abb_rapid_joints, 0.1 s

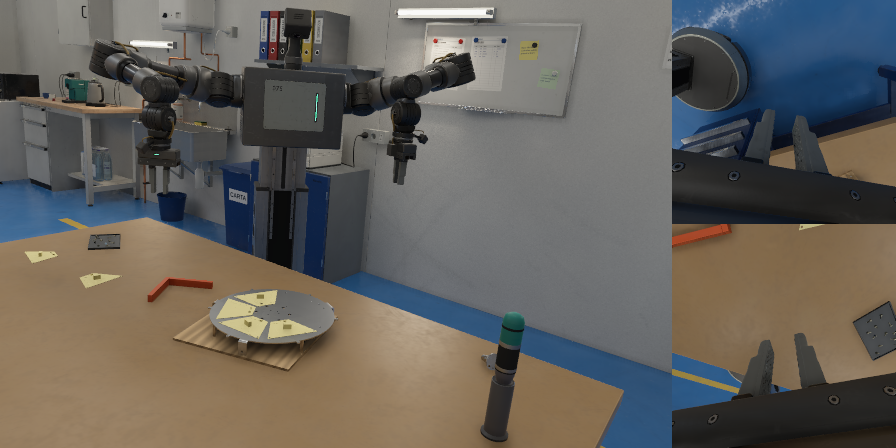R joints 118 63 -129 120 -72 4 -22, 413 -431 991, -1 0 -100, -25 -97 1, 25. L joints 118 44 -120 125 -71 11 85, 441 299 1046, 1 -1 -100, 99 12 1, 22. Torso joints 789. Base. Camera 2053 -294 1353, -94 23 -26, 22 97 7
T_ROB_R: MoveAbsJ [117.6,62.5,-129.0,120.1,-72.0,3.9,-22.0], vmax, fine, tool0;
T_ROB_R: g_MoveTo 24.5;
T_ROB_L: MoveAbsJ [118.3,44.0,-119.6,125.2,-70.7,10.5,85.2], vmax, fine, tool0;
T_ROB_L: g_MoveTo 21.5;
Set_torso [789.0];
Set_base [0.0,0.0,0.0];

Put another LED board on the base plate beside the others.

T_ROB_R: MoveAbsJ [116.5,69.1,-130.8,115.1,-72.2,1.8,-36.5], vmax, fine, tool0;
T_ROB_R: g_MoveTo 28.5;
